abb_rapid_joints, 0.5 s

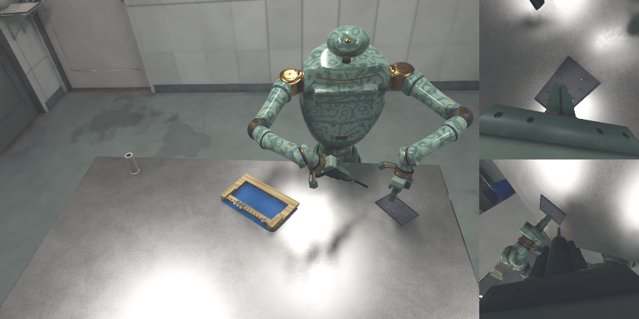R joints 89 31 -70 78 -89 91 28, 560 -55 208, -19 72 -66, -29 -69 -67, 35. L joints 90 41 -89 98 -125 83 92, 552 158 62, 14 -19 -97, -83 51 -21, 2. Torso joints 238. Base. Camera 1647 -252 1282, -74 -13 -66, -8 99 -11
T_ROB_R: MoveAbsJ [89.2,31.4,-69.7,78.1,-88.8,91.5,27.9], vmax, fine, tool0;
T_ROB_R: g_MoveTo 35.4;
T_ROB_L: MoveAbsJ [89.7,40.8,-89.1,98.0,-125.2,83.2,91.9], vmax, fine, tool0;
T_ROB_L: g_MoveTo 1.9;
Set_torso [238.0];
Set_base [0.0,0.0,0.0];

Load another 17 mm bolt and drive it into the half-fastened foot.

T_ROB_R: MoveAbsJ [87.5,30.4,-69.0,78.8,-88.7,88.8,29.7], vmax, fine, tool0;
T_ROB_R: g_MoveTo 25.5;
T_ROB_L: MoveAbsJ [90.3,43.3,-90.5,103.3,-123.5,75.5,66.7], vmax, fine, tool0;
T_ROB_L: g_MoveTo 2.6;
Set_base [0.0,0.1,0.0];
